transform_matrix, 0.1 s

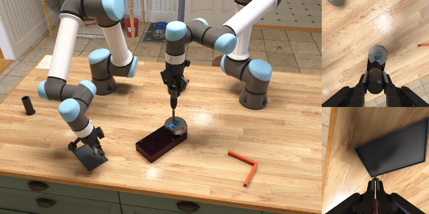R 585 -262 58, -16 24 -96, -87 -49 2, 2. L 376 24 259, 0 0 -100, 50 87 0, 30. Camera 1408 142 1025, -76 -13 -64, -16 99 -1
right matrix: 0.459 -0.874 -0.162 0.585 -0.839 -0.486 0.244 -0.262 -0.292 0.024 -0.956 0.058; gripper: 0.002
left matrix: -0.867 0.498 0.005 0.376 0.498 0.867 -0.004 0.024 -0.006 -0.001 -1.000 0.259; gripper: 0.030

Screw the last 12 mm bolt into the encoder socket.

right matrix: 0.123 -0.964 -0.234 0.566 -0.929 -0.195 0.314 -0.250 -0.349 0.178 -0.920 0.068; gripper: 0.000
left matrix: -0.867 0.498 0.005 0.375 0.498 0.867 -0.004 0.025 -0.006 -0.001 -1.000 0.256; gripper: 0.000
